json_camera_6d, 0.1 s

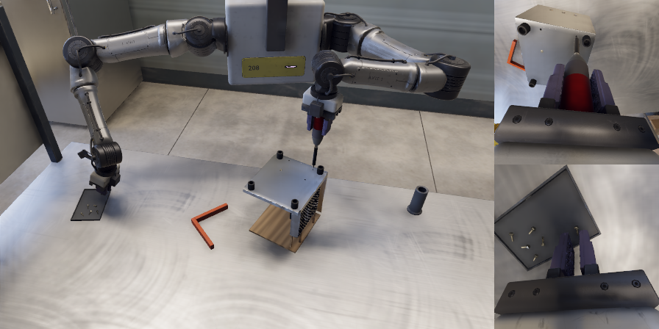R -493 82 1345, -32 65 69, 33 -60 72, 12. L 200 -106 1088, 0 77 64, 84 34 -41, 34. Base. Camera 960, -1 -77 -64
{"right": {"position": [-0.493, 0.082, 1.345], "rotation": [-0.888, -0.460, 0.026, 0.334, -0.605, 0.723], "gripper": 0.012}, "left": {"position": [0.200, -0.106, 1.088], "rotation": [0.537, -0.539, 0.649, 0.844, 0.341, -0.415], "gripper": 0.034}, "base": [0.000, 0.000, 0.000]}

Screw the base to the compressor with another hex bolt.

{"right": {"position": [-0.509, 0.081, 1.352], "rotation": [-0.889, -0.457, 0.023, 0.330, -0.606, 0.724], "gripper": 0.012}, "left": {"position": [0.199, -0.103, 1.091], "rotation": [0.537, -0.538, 0.650, 0.844, 0.341, -0.415], "gripper": 0.000}, "base": [0.000, 0.000, 0.000]}
